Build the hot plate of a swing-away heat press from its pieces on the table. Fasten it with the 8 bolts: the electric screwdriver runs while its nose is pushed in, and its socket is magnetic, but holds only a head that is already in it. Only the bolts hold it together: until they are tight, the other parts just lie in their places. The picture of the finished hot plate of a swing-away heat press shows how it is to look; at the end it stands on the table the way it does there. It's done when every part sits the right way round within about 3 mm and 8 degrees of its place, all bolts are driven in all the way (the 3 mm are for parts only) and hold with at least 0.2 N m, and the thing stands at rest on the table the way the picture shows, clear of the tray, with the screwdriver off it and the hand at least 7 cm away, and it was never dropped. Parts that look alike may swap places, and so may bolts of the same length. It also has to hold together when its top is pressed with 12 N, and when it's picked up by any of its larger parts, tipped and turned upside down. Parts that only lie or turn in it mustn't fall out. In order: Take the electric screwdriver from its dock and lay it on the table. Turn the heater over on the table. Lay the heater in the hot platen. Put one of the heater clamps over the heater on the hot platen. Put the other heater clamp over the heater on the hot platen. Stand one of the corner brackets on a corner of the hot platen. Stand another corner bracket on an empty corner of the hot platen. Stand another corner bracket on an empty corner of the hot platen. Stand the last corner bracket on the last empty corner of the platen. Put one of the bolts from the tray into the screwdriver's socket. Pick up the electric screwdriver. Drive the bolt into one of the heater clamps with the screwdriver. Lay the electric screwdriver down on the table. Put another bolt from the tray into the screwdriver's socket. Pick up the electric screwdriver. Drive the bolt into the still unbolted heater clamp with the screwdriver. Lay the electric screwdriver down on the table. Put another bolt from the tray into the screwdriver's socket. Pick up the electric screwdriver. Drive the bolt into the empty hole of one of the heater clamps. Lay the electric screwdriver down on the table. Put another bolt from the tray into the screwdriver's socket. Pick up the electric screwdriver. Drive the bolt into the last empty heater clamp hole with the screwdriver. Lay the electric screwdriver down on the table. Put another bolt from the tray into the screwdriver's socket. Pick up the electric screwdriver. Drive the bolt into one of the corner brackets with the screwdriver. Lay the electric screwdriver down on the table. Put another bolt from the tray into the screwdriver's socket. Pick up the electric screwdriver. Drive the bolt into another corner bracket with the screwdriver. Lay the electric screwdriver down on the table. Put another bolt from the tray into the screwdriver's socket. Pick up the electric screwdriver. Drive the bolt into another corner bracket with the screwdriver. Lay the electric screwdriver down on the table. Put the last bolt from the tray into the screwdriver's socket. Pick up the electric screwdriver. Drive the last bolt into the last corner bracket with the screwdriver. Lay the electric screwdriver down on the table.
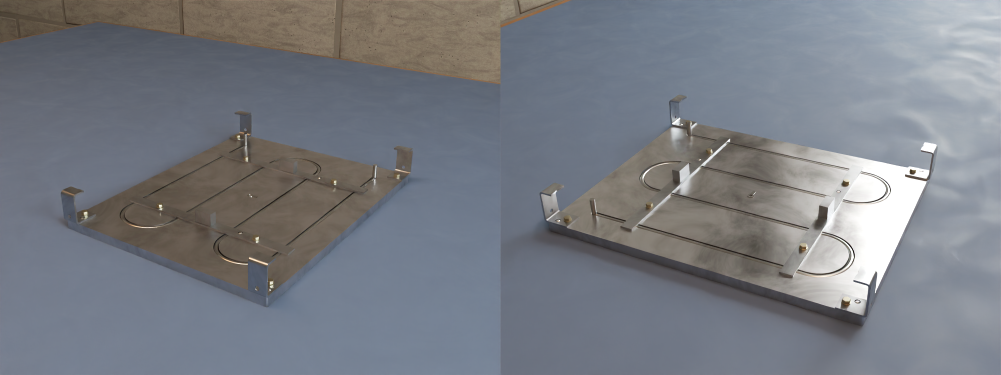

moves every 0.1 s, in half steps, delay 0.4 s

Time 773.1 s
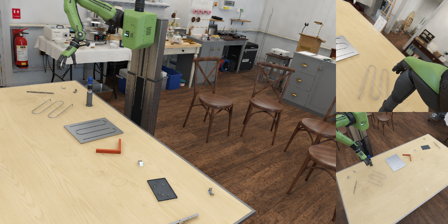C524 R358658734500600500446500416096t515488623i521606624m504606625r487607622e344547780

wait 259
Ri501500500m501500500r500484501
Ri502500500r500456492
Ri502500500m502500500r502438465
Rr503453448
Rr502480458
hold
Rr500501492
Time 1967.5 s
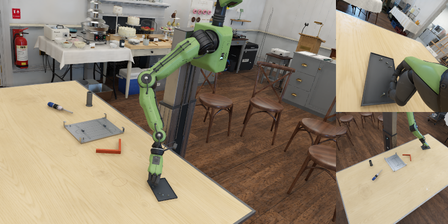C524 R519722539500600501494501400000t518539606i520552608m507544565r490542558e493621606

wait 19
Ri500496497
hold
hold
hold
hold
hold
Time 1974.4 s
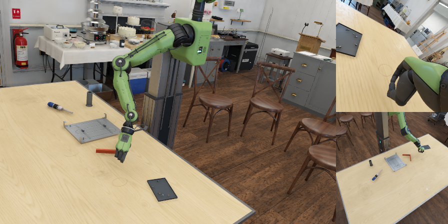C524 R471711562488599497488495401000t518539606i519552607m507544565r490542558e457613631

B425503466
B426502466
R504500499 B427502467
B429502467
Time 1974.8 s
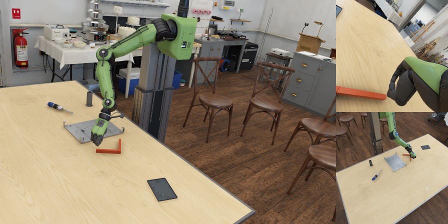C524 R436711593488599498477496403000t518539606i519552607m507544565r490542558e430612662

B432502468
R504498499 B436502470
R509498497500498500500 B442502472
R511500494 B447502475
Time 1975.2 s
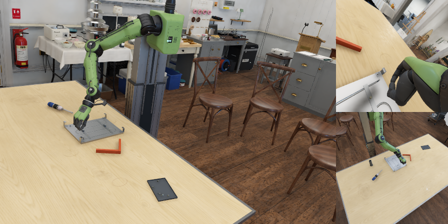C524 R405711628488599499467496406000t518539606i519552607m507544565r490542558e407612697

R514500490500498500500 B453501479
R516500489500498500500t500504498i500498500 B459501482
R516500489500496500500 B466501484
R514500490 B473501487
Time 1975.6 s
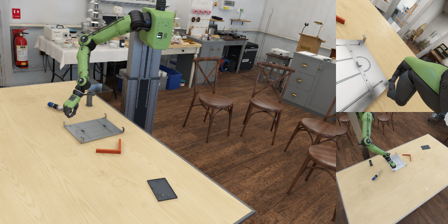C524 R382711660488599500460495409000t518539607i520551606m507544565r490542558e389612730

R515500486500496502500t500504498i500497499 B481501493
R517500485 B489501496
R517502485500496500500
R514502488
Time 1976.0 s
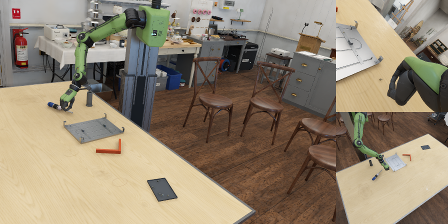C524 R372711678488599500457495410000t518540606i519551607m507544565r490542558e380614751

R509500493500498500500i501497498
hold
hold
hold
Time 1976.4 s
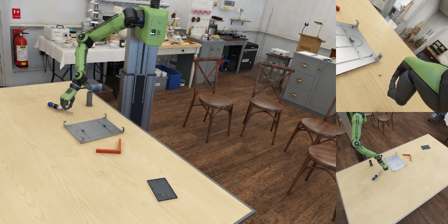C524 R373711680488599499458494409000t518540606i519550607m507544565r490542558e378616757

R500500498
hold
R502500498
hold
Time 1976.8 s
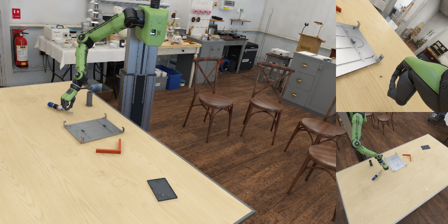C524 R373711680488599499459494409000t518540606i520550607m507544565r490542558e379616757

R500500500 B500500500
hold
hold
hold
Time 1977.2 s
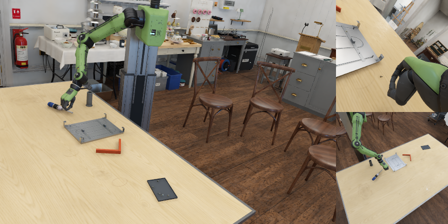C524 R373711680488599499459494409000t518540606i520550607m507544565r490542558e379616757

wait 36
Rt500502498i500499499m500500501r500500501
Rt500498499i499504500m500500505r500499504
Rt500494501i499509501m500499508r500498507
Rt500494501i499509501m499499508r500498507
Ri499506501m499500505
Rt500498500i499502500
hold
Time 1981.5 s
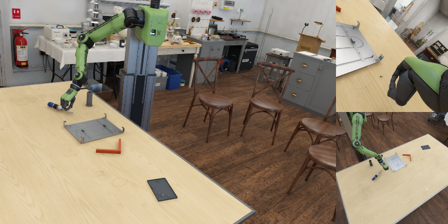C524 R373711680488599499459494409000t518539606i519552607m507544568r490541560e379617757

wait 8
R498500502
R494504501
R489510502
R483518505
R479526506
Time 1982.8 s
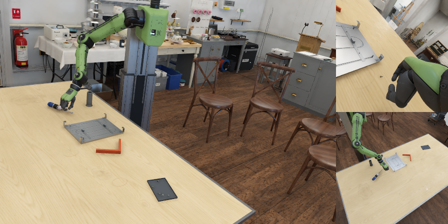C524 R373711680488599499459494409003t518534607i518560608m506543574r490540566e379617757

R478530508
R480528509500498500500
R485522507500498500500
R491516507
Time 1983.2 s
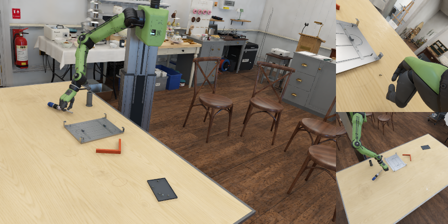C524 R371713680488599499459494409003t518534607i518560608m506543574r490540566e380618758

hold
R498500500
hold
hold
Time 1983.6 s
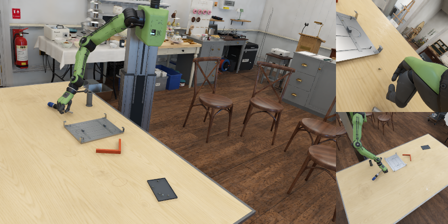C524 R367719682488599500459495409003t518534607i518560608m506543574r490540566e383622758

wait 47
R500488500
R498468500500498502500
R498460500500506502500
R502470500500520500500
R506482499498532500500
